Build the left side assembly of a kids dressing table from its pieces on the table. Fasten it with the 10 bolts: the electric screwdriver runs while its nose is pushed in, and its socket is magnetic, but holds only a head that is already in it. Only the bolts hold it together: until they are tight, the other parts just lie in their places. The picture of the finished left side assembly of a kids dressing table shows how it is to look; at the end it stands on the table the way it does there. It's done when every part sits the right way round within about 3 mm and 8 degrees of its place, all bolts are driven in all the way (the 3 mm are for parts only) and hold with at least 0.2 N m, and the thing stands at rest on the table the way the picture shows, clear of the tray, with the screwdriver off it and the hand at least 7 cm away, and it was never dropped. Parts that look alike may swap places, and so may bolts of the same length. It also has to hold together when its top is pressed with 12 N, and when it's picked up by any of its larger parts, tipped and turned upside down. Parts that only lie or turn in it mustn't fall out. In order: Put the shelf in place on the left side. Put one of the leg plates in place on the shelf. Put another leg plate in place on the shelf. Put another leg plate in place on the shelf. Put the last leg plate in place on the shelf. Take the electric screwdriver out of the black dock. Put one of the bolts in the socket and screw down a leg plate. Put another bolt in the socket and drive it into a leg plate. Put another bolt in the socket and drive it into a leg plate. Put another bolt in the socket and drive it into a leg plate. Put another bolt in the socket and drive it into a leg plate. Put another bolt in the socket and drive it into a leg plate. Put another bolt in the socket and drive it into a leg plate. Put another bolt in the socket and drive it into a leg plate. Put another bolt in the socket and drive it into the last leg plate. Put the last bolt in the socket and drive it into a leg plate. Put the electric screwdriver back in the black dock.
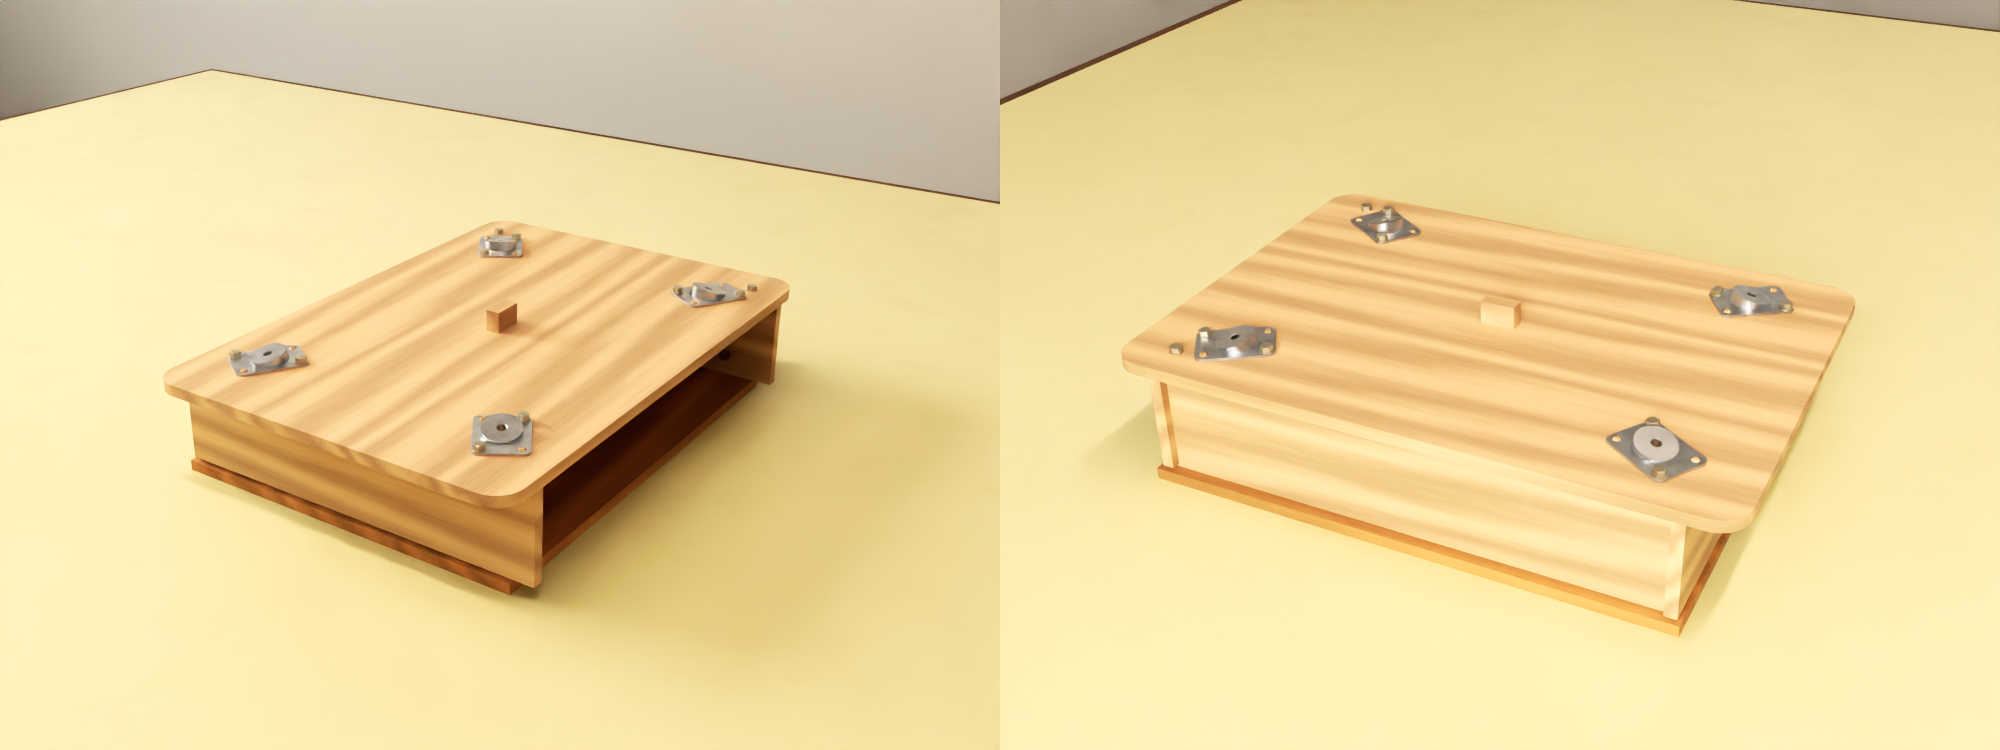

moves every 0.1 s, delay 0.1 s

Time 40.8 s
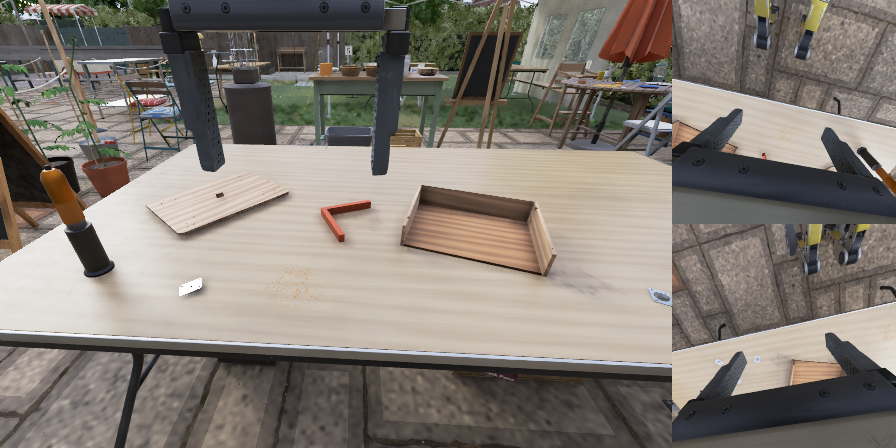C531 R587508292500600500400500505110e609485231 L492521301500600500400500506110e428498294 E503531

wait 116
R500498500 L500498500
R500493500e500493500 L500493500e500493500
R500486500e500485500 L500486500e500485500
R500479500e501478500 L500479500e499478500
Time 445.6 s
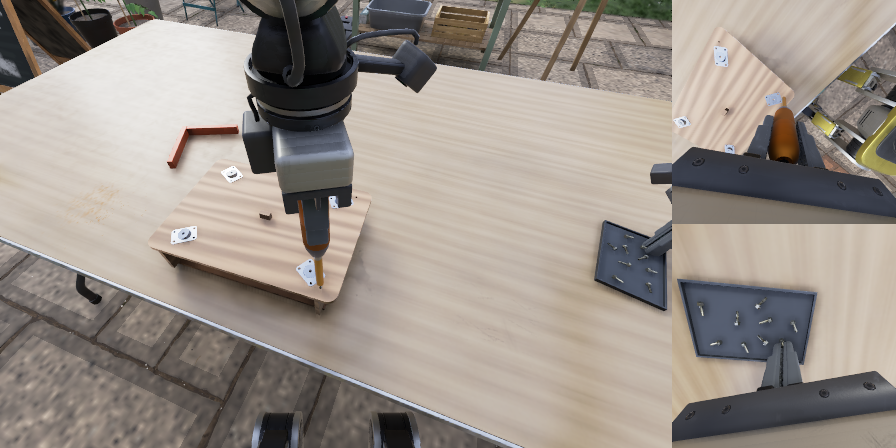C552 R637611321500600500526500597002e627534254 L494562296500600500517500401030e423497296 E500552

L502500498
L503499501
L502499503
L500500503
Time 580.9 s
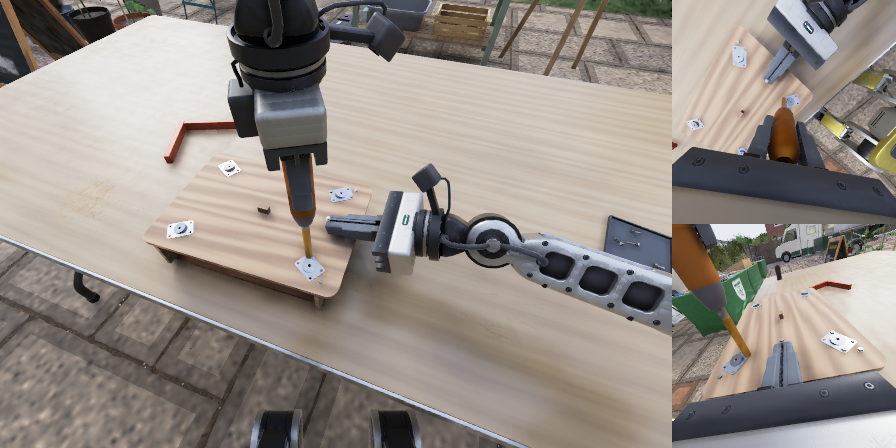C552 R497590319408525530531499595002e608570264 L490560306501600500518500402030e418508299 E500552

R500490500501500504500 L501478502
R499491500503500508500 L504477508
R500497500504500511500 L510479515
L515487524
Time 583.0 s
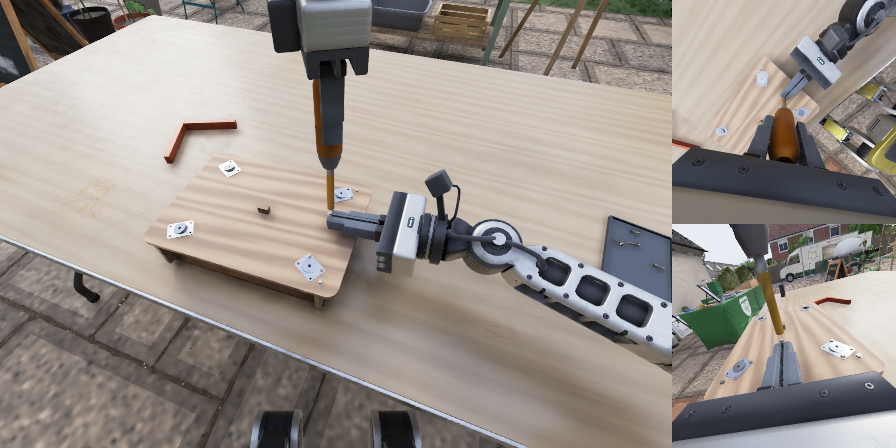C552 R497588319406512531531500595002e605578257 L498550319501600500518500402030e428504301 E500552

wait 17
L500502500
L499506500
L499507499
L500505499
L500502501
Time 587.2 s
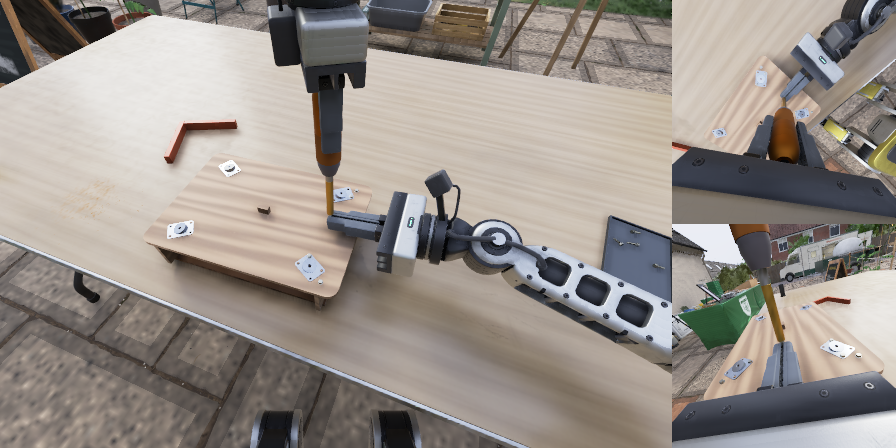C552 R497588319406512531531500595002e605578257 L498552319501600500518500402030e428506301 E500552

L500505500
L500507500
L500508500
L500507500
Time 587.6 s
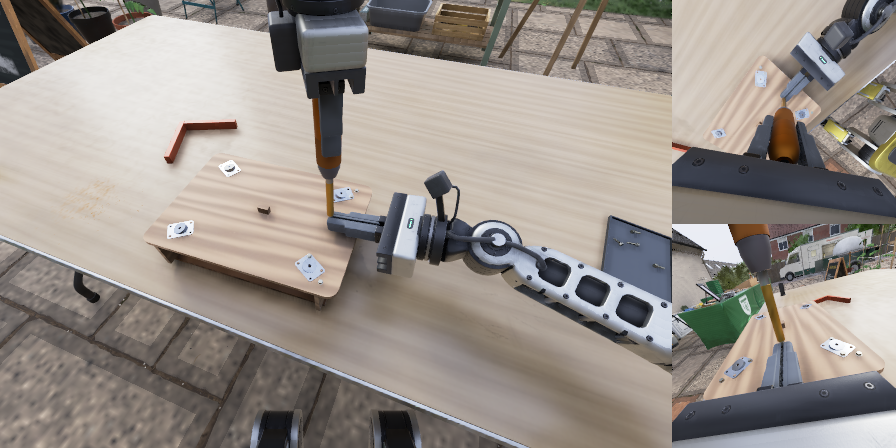C552 R497588319406513531531500595001e605578257 L498554319501600500518500402030e427507301 E500552

hold
L500501500
L500497500
L500497500
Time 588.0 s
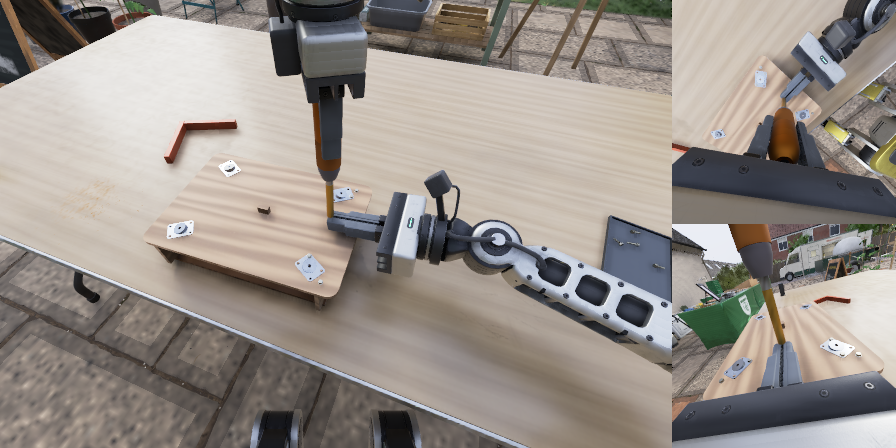C552 R497588319406513531531500595002e605578257 L497554319501600500518500402030e427507301 E500552

L500499500
hold
hold
hold
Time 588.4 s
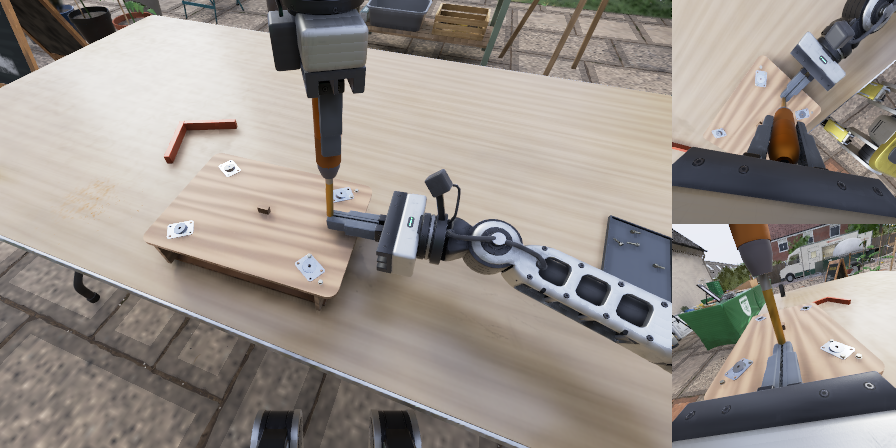C552 R497587319406512531531499595001e605578257 L497553319501600500518500402030e427506301 E500552

hold
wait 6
R500500500500500500515
R500500500500500500511
hold
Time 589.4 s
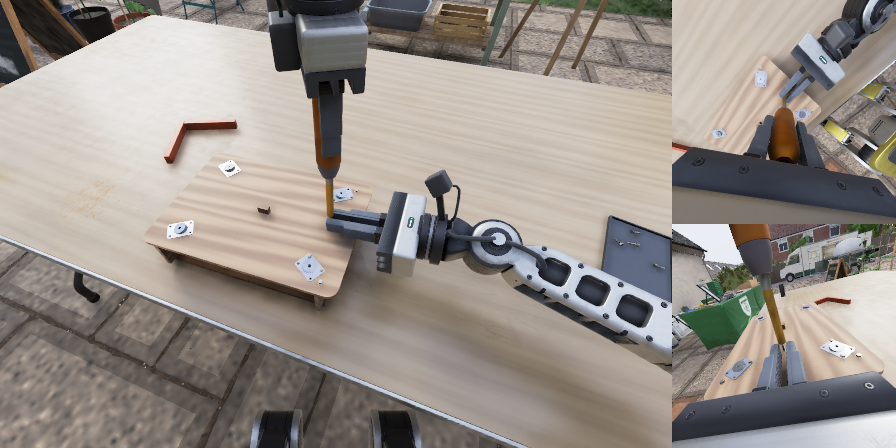C552 R497588319406512531531500595016e605578257 L498553319501600500518500402030e427507301 E500552

hold
R501494499
R504483498
R508472498
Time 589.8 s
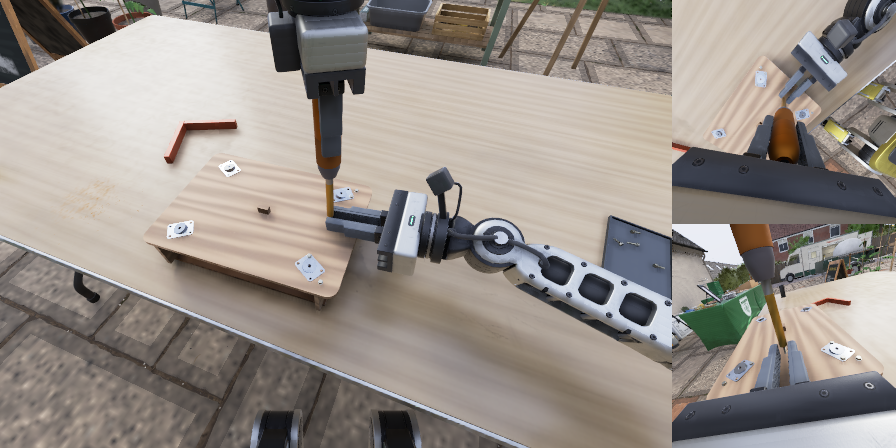C552 R498586319406512531531500595012e606577257 L498553319501600500518500402030e427507301 E500552

R511461497
R517457496499500498500 L499498496
R525460496498500494500e526453502 L497495489
R534468497497499491500 L494495479
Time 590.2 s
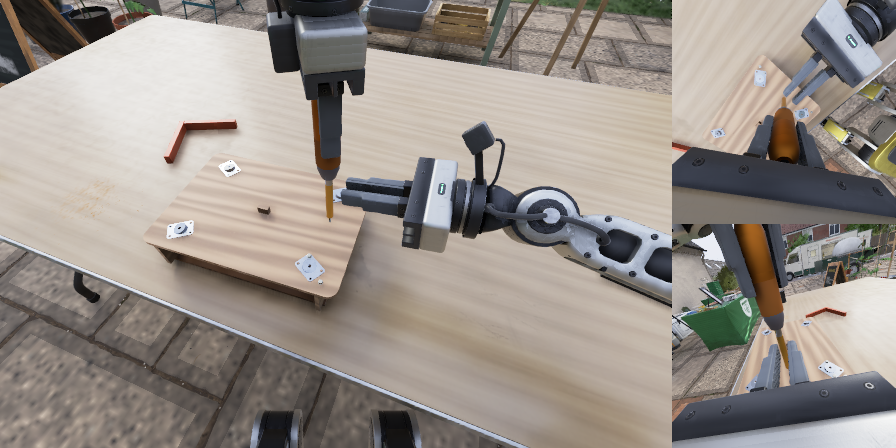C552 R504569317406515531531500595012e614564260 L497553317501600500518500402030e427506301 E500552

R541477497496499488500 L490497469
R546484497496500486500 L488499463
R549487497496500485500 L488499463e486493492
R551491497495499485500 L491501471
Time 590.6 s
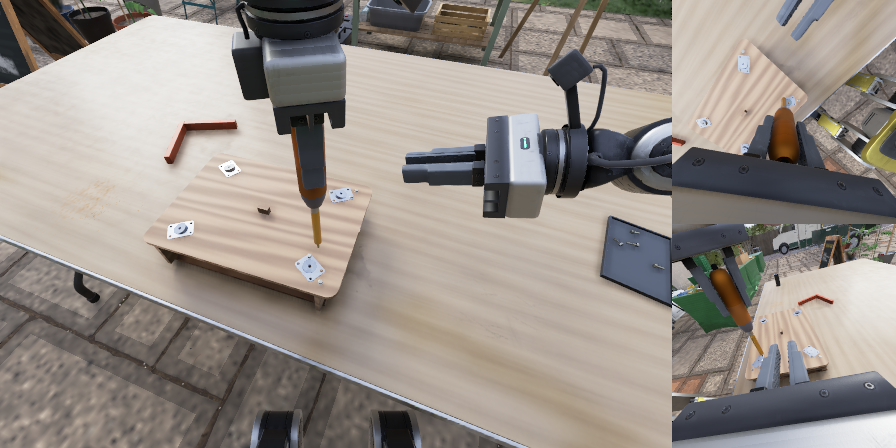C552 R526558316412537529531499595012e626542250 L492552302501600501518501402030e420504298 E500552

R552495497495499484500 L495506482
R552499498495499484500 L499509491
R552502498494500484500 L500510497
R553503497494500483503 L500508500
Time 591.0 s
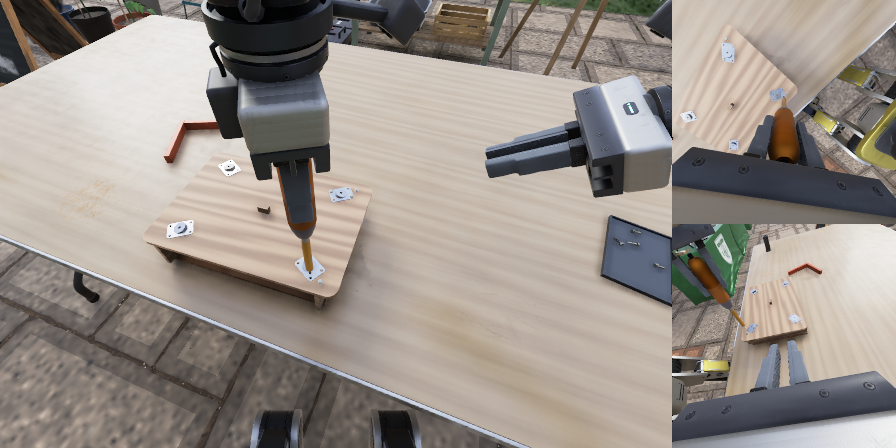C552 R548557315424559525531499595012e629531240 L491556297501600501518500402030e418505298 E500552

R553504497495499483500
R554505497495499484495
R555505497495499484500
R555504497495499483500
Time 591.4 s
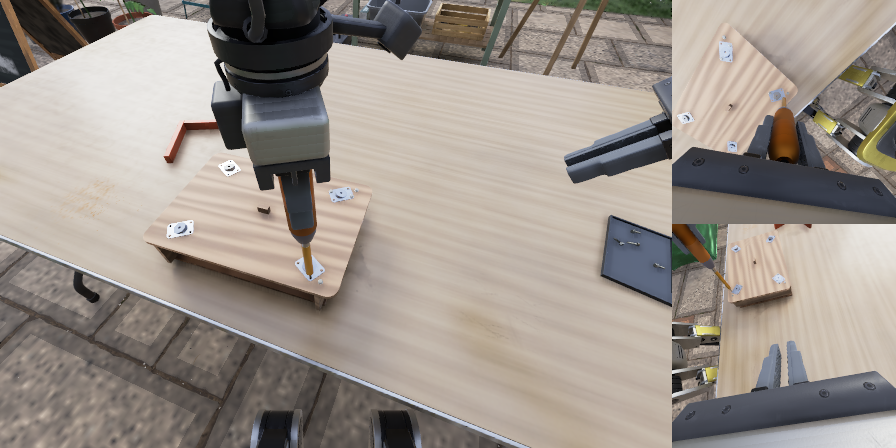C552 R569558313438576521530499595010e630527236 L491557297501600500518500402030e418505298 E500552

R555503497494499483500
R555504497494500483500
R554506497494500483500
R554509497495499483500
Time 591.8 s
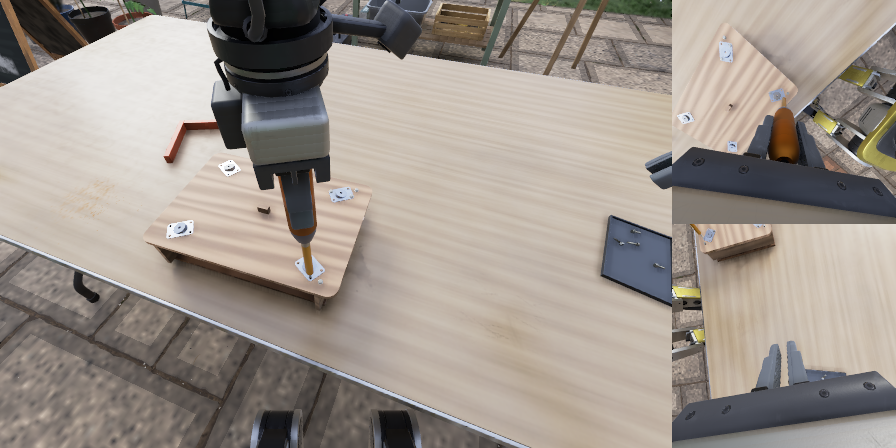C552 R593560312459590514530499595010e630526235 L491557297501600500518500402030e418505298 E500552

R554512497495499484500
R553515496494499484500
R552518497494499484500
R548520497495499485500
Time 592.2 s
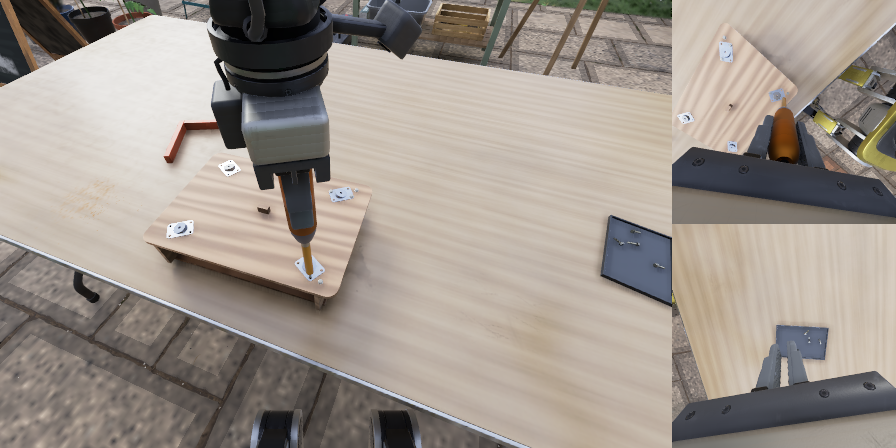C552 R619565310485599505530499596010e630527237 L491557297501600501518500402030e418505298 E500552

R540523497496499488500
R529526498497500491500
R518528500498500494500
R509529500
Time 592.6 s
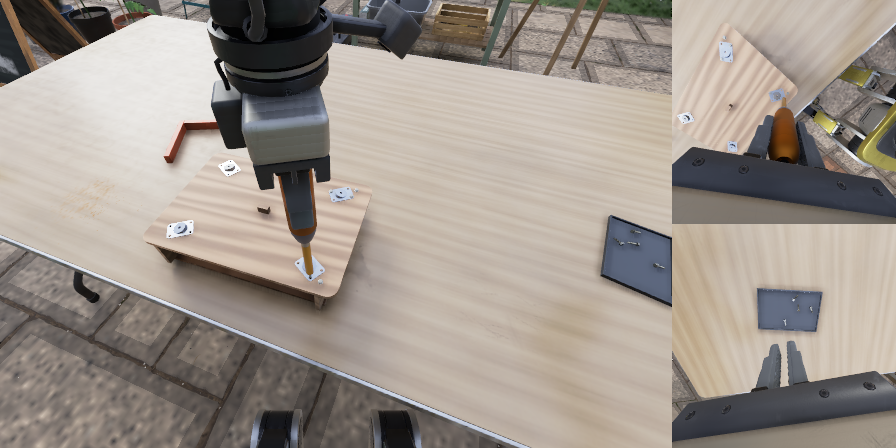C552 R632575310498600501530500596010e630528237 L491557297501600501518500402030e418505298 E500552

R504529500499499498500
R501529500
R499529500500500500500
R500528499
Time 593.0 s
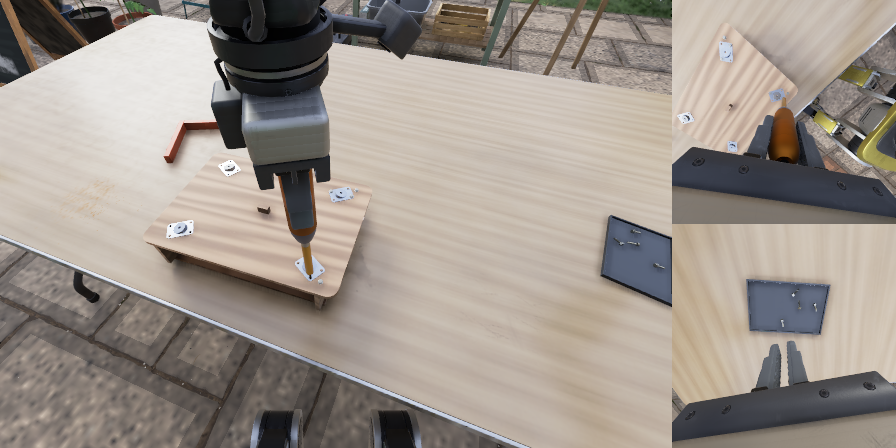C552 R633587310500600500529500596010e630529237 L491557297501600500518500402030e418505298 E500552

R500528499
R500526500
R500520500
R500513500
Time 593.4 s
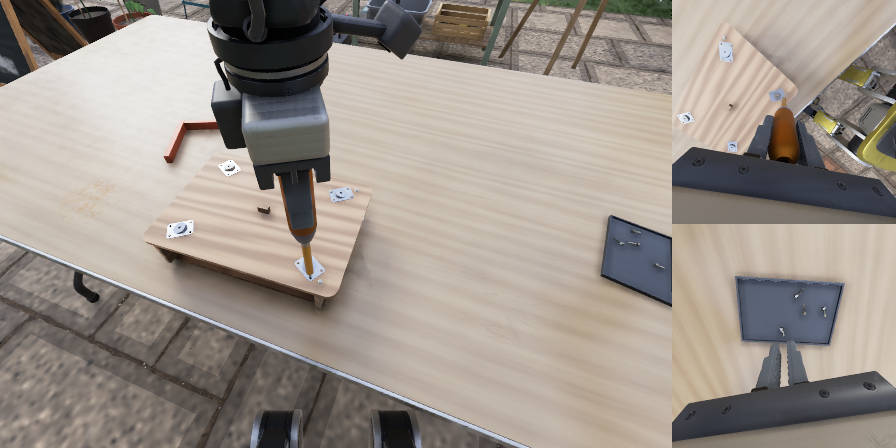C552 R633599309500600500529500596010e629531238 L491557297501600500518500402030e418505298 E500552

hold
hold
hold
hold
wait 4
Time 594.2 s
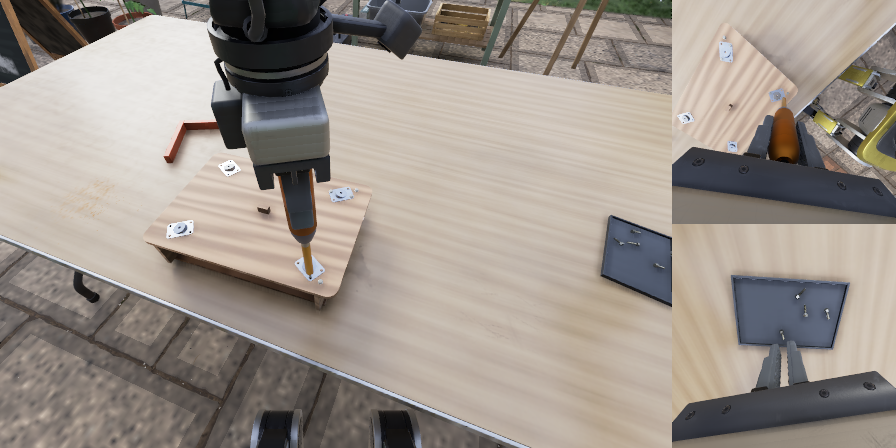C552 R633601309500600500529500596010e629532239 L491557297501600500518500402030e418505298 E500552

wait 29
L500501500
L500502500
L500503500
L500502500
L500501501
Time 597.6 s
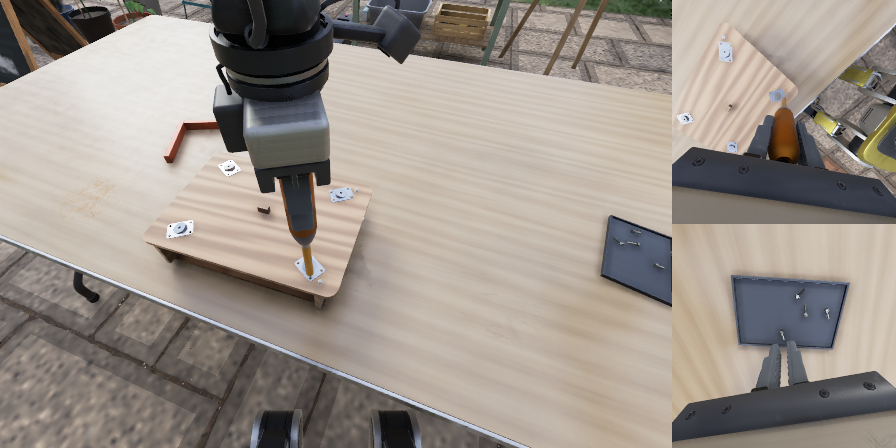C552 R633601309500600500529500596010e629532239 L491558297501600501518500402030e418506298 E500552

L501500502
L500500502
L498499500
L498499498
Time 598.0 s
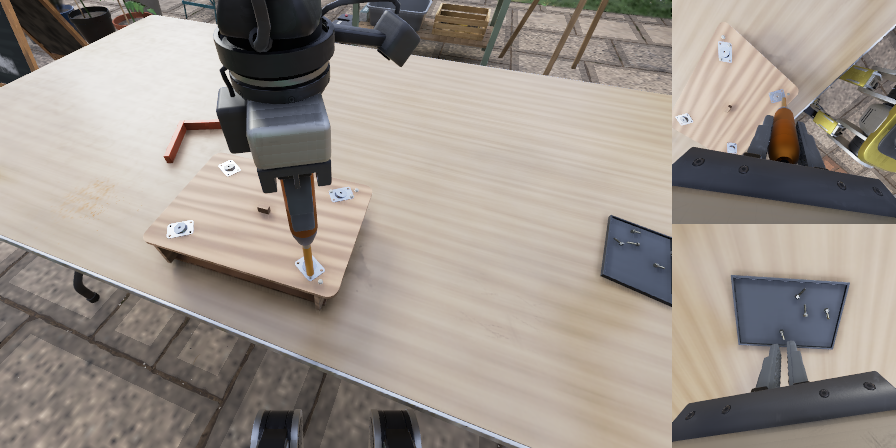C552 R633601309500600500529500596010e629532239 L491558297501600500518500402030e418506298 E500552

L501499497
L503499499
L503499501
L501500502
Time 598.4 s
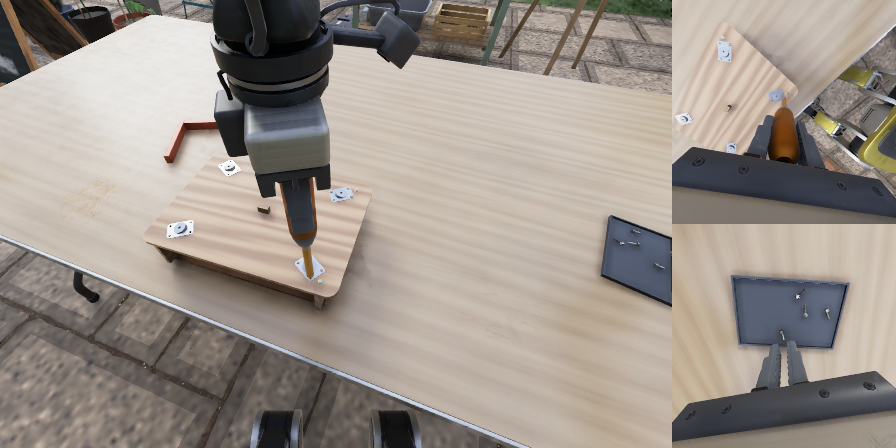C552 R633601309500600500529500596010e629532239 L491558297501600501518501402030e418506298 E500552

L498500502500500499500
L497499500
L498499498
L501499498
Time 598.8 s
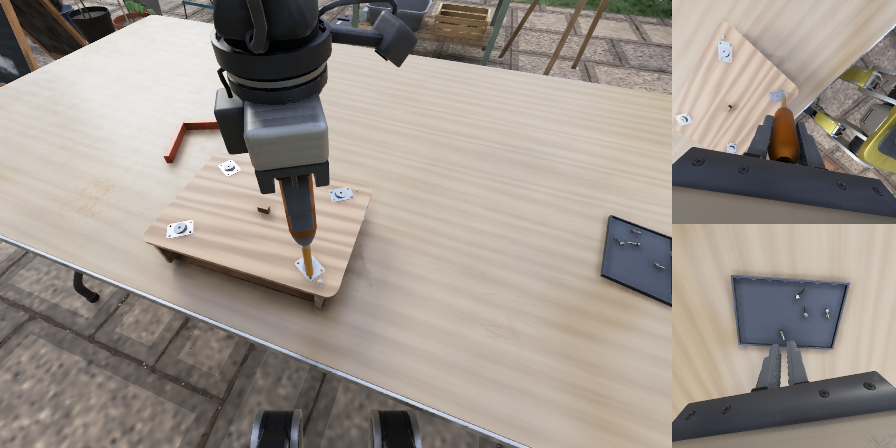C552 R633601309500600500529500596010e629532239 L491558297501600500518500402030e418506298 E500552

L503499498
L503499500
L501500503
L499500503
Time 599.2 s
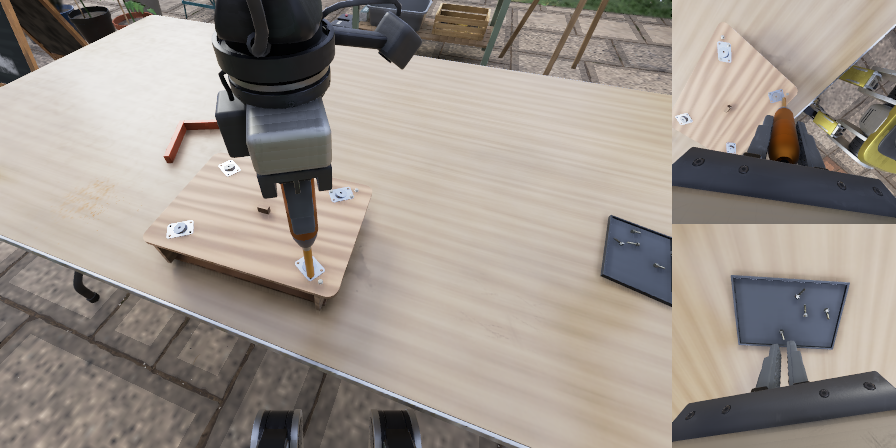C552 R633601309500600500529500596010e629532239 L491558297501600501518501402030e419506298 E500552

L498500501
L499500499
L500501499
hold
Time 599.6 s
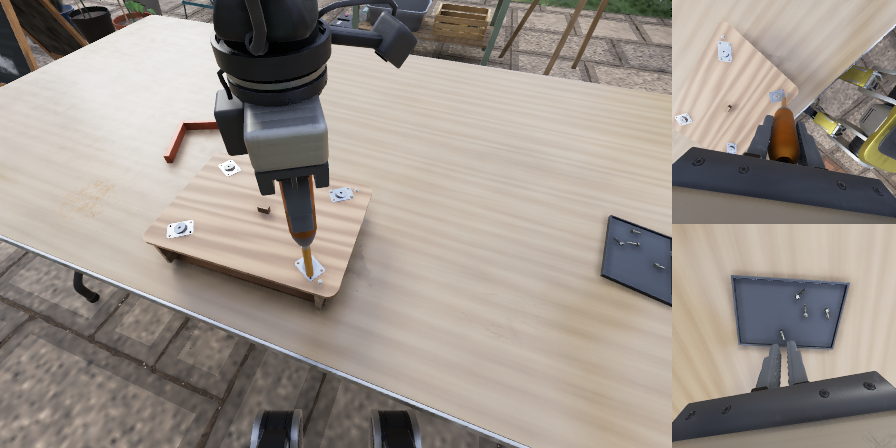C552 R633601309500600500529500596010e629532239 L491558297501600500518500402030e418506298 E500552

hold
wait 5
L500501500
L500504500
L501506500
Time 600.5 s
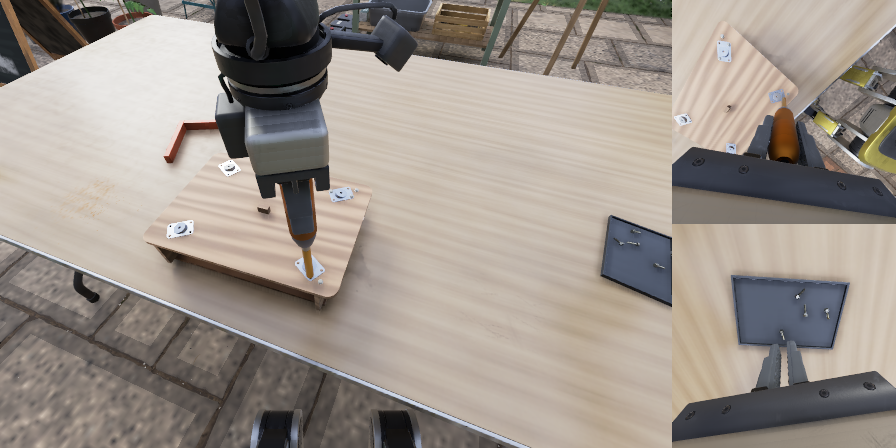C552 R633601310500600500529500596010e629532239 L491559297501600500518500402030e418507298 E500552

L501507500
L500507500
hold
hold
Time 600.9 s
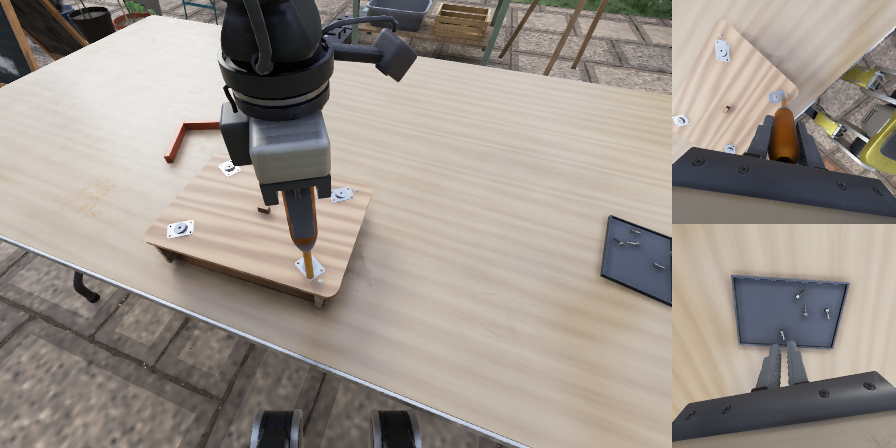C552 R633601310500600500529500596010e629532239 L491561297501600500518500402030e418507299 E500552

hold
Le500507502
L500505500
L500506501
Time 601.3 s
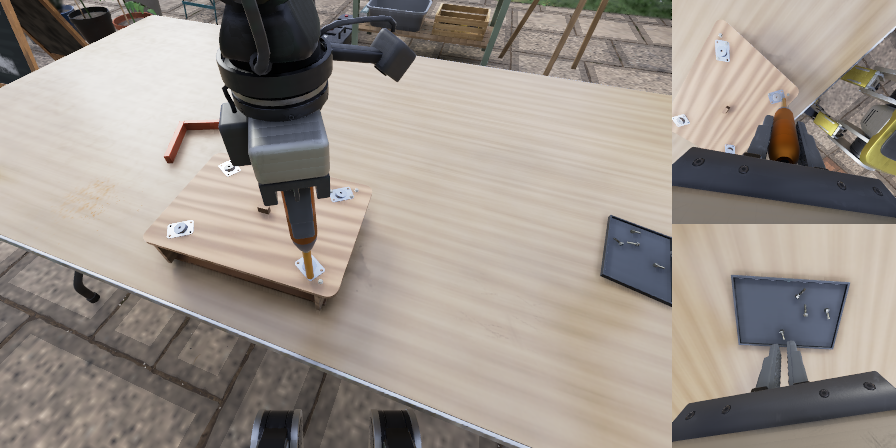C552 R633601310500600500529500596010e629532239 L491561297501600500518500402030e418508299 E500552

hold
L501506500
hold
L500506500
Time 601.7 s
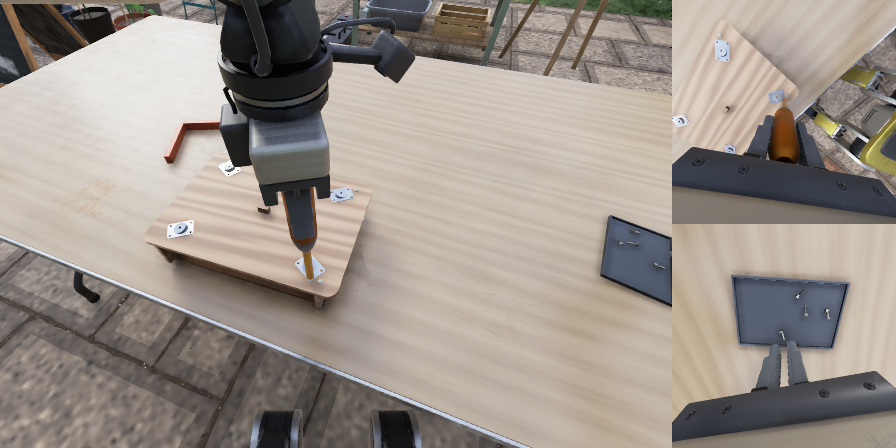C552 R633601310500600500529500596010e629532239 L491561297501600500518500402030e418509299 E500552

hold
hold
hold
hold
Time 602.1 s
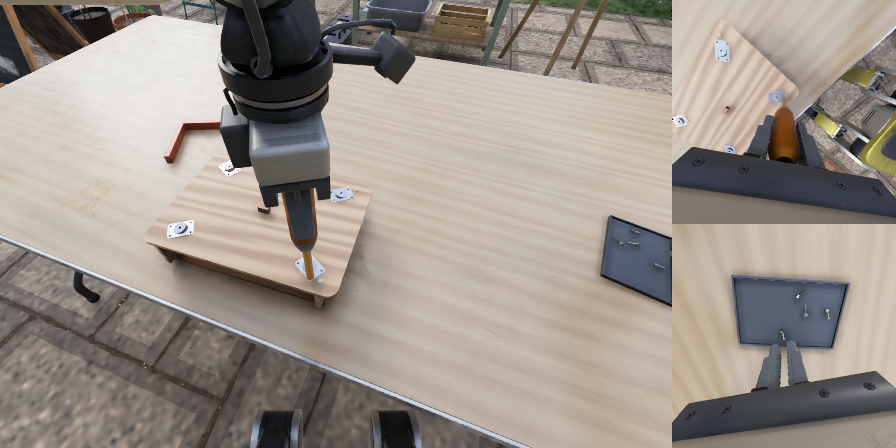C552 R633601310500600500529500596010e629532239 L491561297501600500518500402030e418509299 E500552

L500506501
hold
L500506500
hold
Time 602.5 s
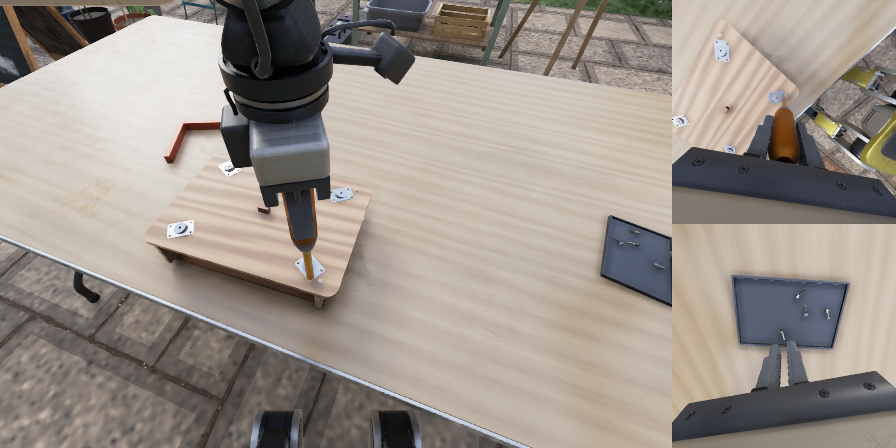C552 R633601310500600500529500596010e629532239 L491561297501600500518500402030e418509299 E500552

hold
hold
L500506501
hold
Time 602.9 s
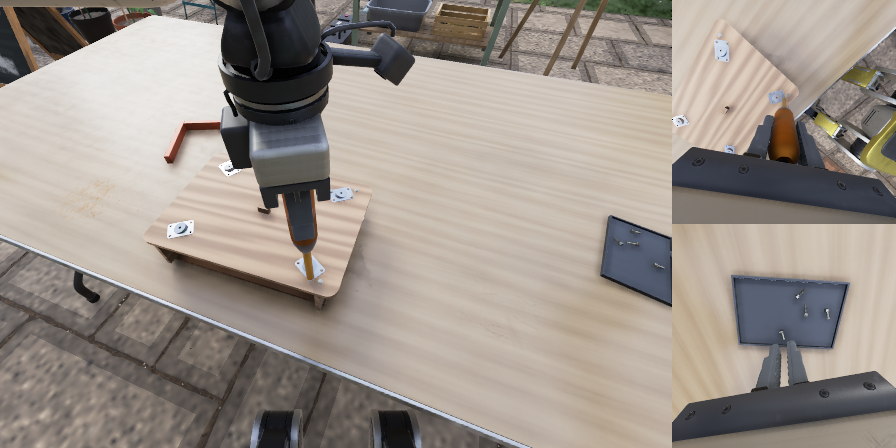C552 R633601310500600500529500596010e629532239 L491561297501600500518500402030e418509299 E500552

L500506500
hold
L500506500
hold
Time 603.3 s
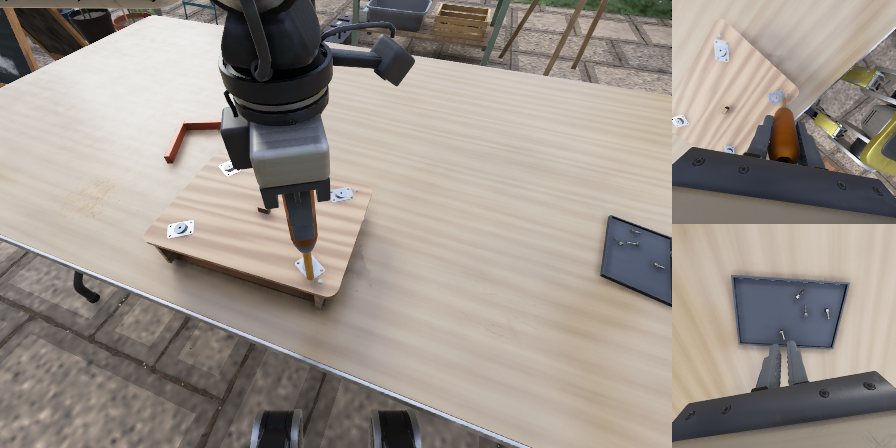C552 R633601310500600500529500596010e629532239 L491562297501600500518500402030e418509299 E500552

L500507501
hold
hold
hold
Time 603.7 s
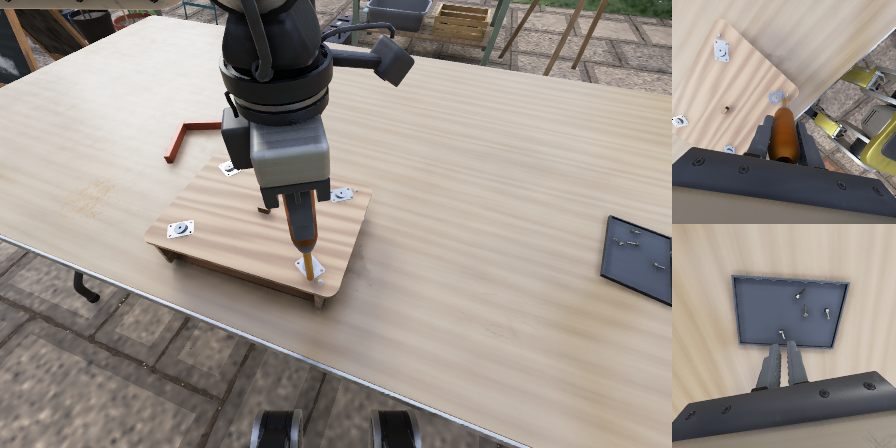C552 R633601310500600500529500596010e629532239 L491562297501600500518500402030e418510299 E500552

L500506500
hold
hold
L500507500
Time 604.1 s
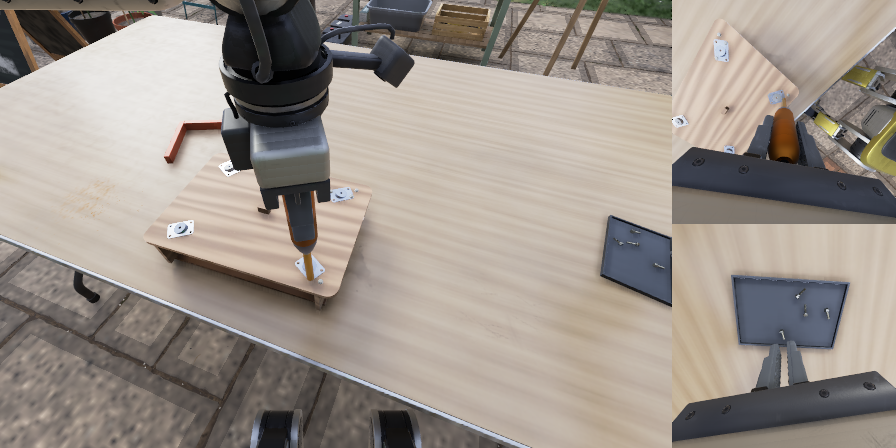C552 R633601310500600500529500596010e629532239 L491562297501600500518500402030e418510299 E500552

hold
hold
hold
hold
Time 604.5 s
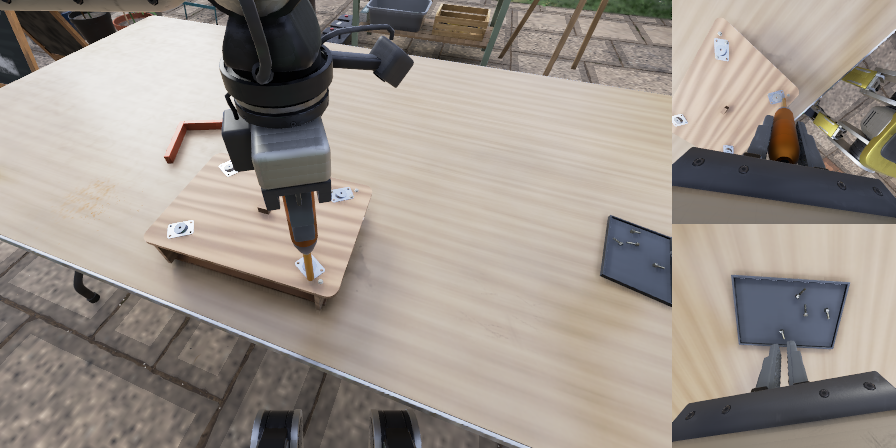C552 R633601310500600500529500596010e629532239 L491562297501600500519500402030e418510299 E500552

hold
hold
hold
hold
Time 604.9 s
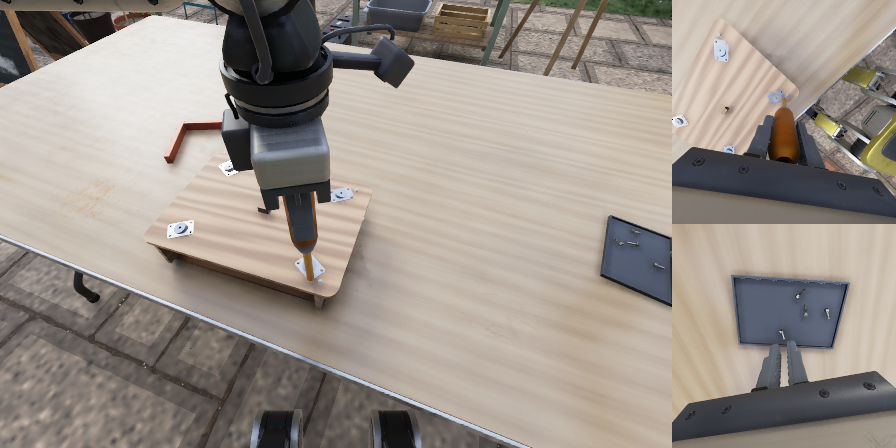C552 R633601310500600500529500596010e629532239 L491562297501600500518500402030e418510299 E500552

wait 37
R499502501
R493506503500502500500
R489510504500503500500
R491511503500502500500
R495510502500501500500
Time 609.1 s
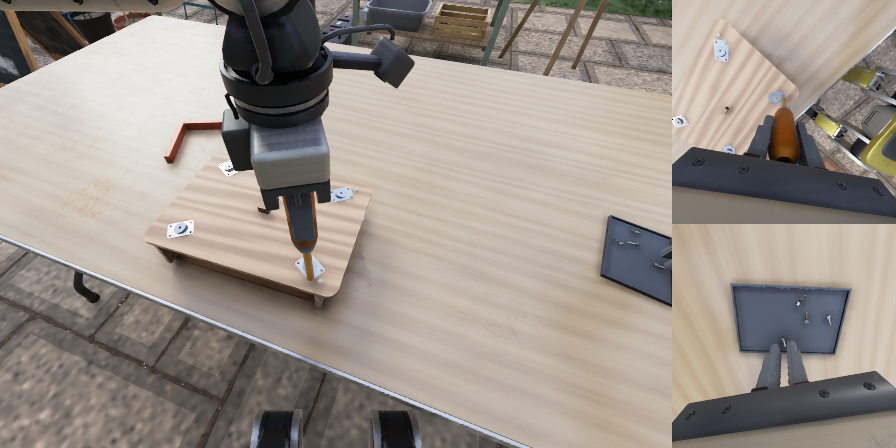C552 R631604311500600500531500595010e629533240 L491562297501600500518500402030e418510299 E500552

R498510501500501500500
R500508500
R500504500
R500501501500500500496
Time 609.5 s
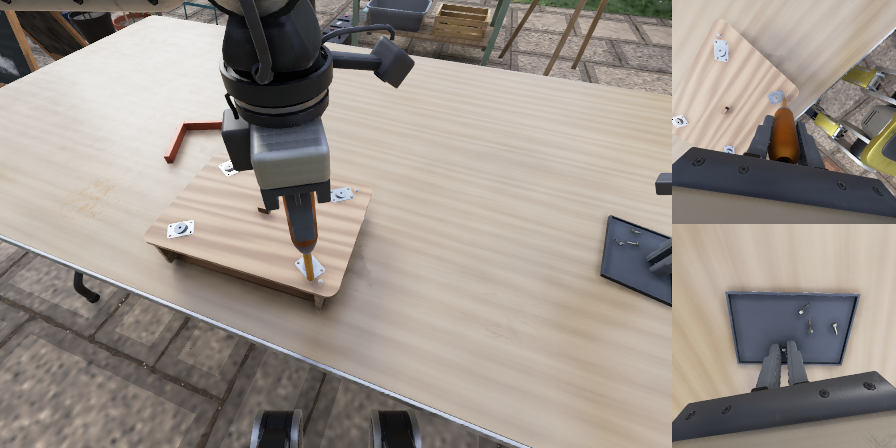C552 R629608311500600500533500595010e629535241 L491562297501600500518500402030e418510299 E500552

hold
R500501501500500500496
R500501500500500500497
hold
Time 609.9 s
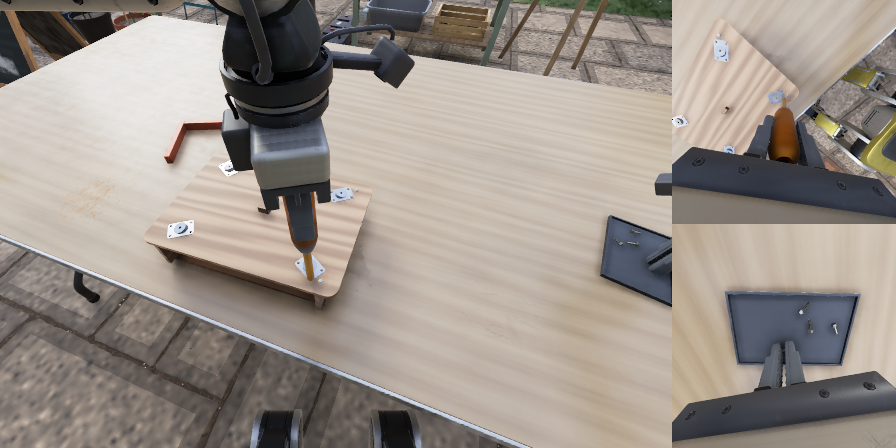C552 R630608311500600500533500595006e629535241 L491562297501600501518500402030e418510299 E500552

hold
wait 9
R500497501
R499494501
R496495503
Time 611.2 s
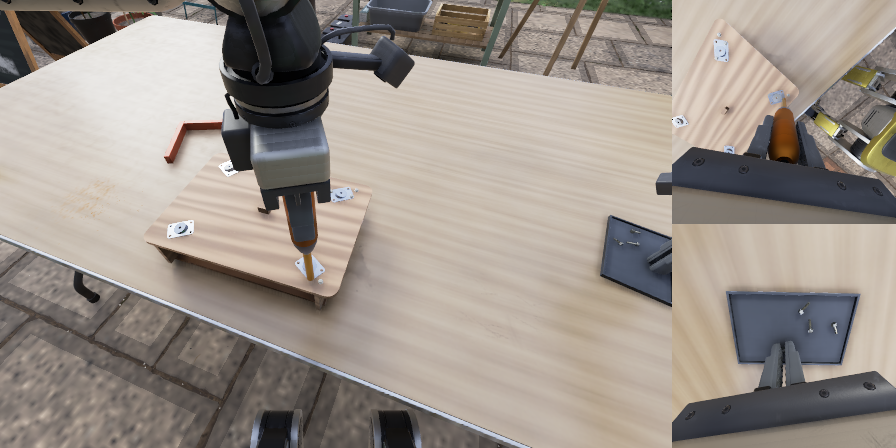C552 R629607311500600500533500595006e629535241 L491562297501600500518500402030e418510299 E500552

R494500505
R496504504
R499505501
R500504500
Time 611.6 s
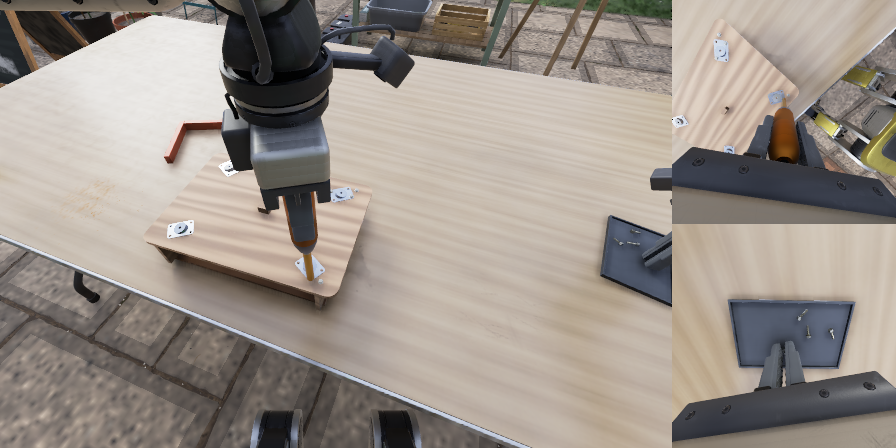C552 R628607312500600500533500595006e629535241 L491562297501600500518500402030e418510299 E500552

R500502500500500500504
hold
R500499500
R501492500
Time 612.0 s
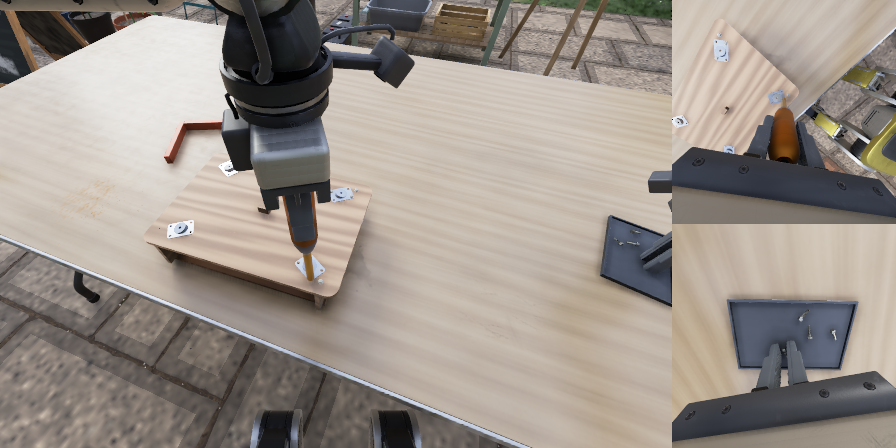C552 R628607312500600500533500595010e629536241 L491562297501600500518500402030e418510299 E500552

R504485499
R508486498
R511491497
R508496498
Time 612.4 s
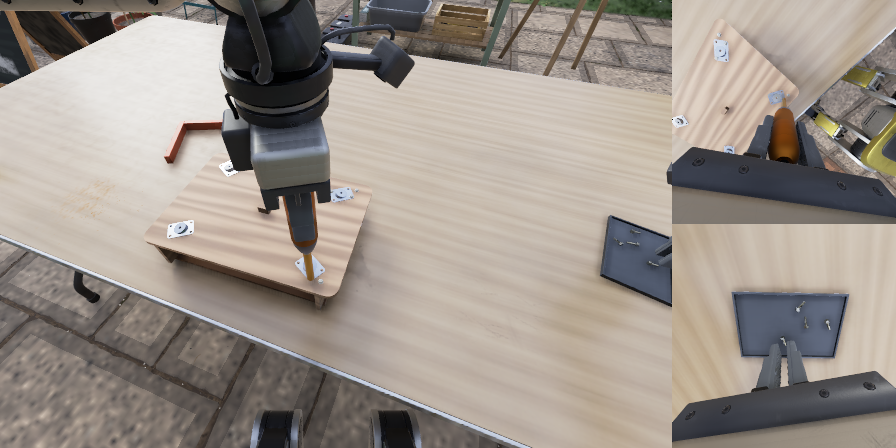C552 R630602311500600500533500595010e629533240 L491562297501600501518500402030e418510299 E500552

hold
hold
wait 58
R499504501500497500500
R498510501500492500500
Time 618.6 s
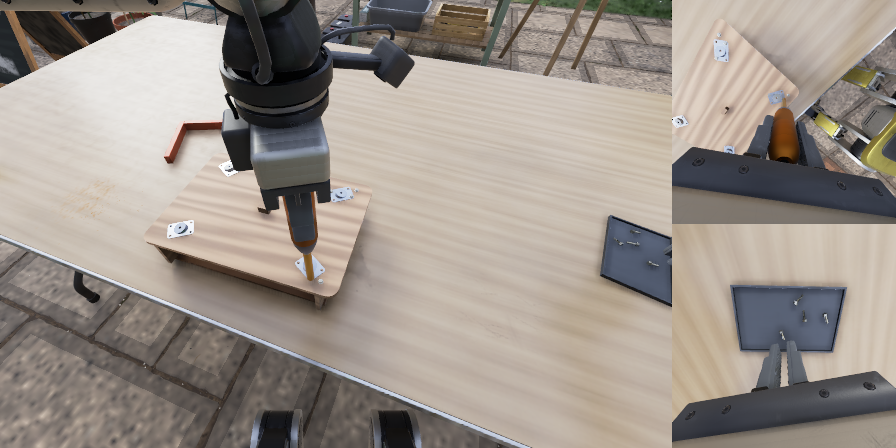C552 R631602311500600500532500595010e629533240 L491562297501600501518500402030e418510299 E500552

R498512501500493500500
R499510501500496500500
R499509501
R500508501
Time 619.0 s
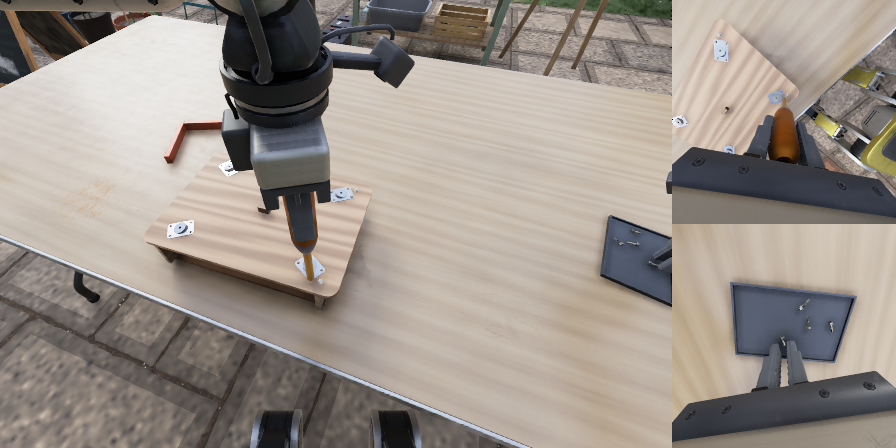C552 R631606311500600500524500597010e629534241 L491562297501600501518500402030e418510299 E500552

R500505501
hold
hold
R500502500500500500496
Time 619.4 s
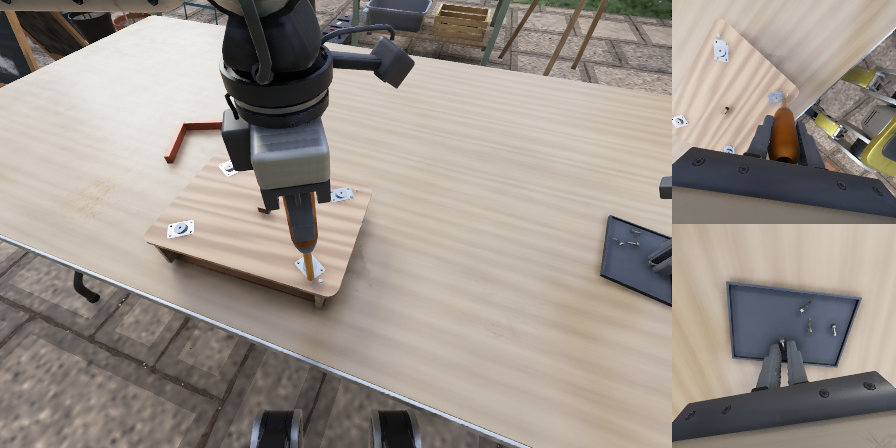C552 R631608311500600500524500597010e629535241 L491562297501600501518500402030e418510299 E500552

hold
R500502502500500500497
hold
hold
